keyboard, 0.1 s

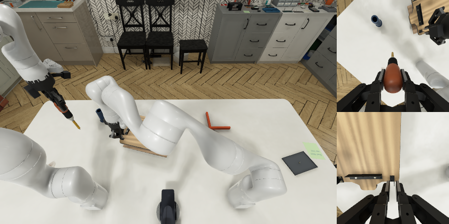R -242 672 408, -3 100 1, -26 0 -97, 13. L -446 464 420, 0 100 -3, 83 -1 -56, 34. Camera 1581, 0 77 63, 100 0 0

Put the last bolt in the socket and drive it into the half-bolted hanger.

R> d21 r1 w1 e2 L> d23 f5 x34
